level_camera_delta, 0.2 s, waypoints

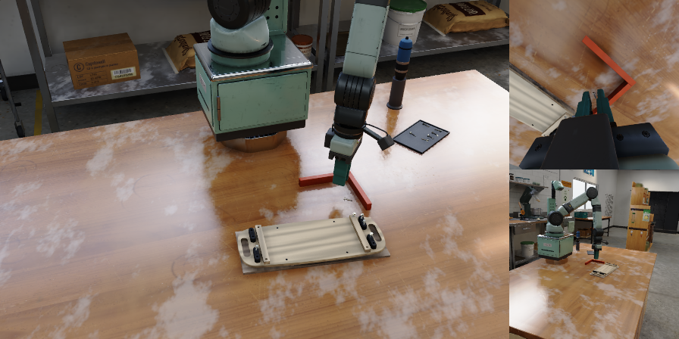R 200 722 952, -3 100 0, 43 1 91, 14. Camera 1541, 0 59 81, 100 0 0

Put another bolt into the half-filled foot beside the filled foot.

R506517494500498497499
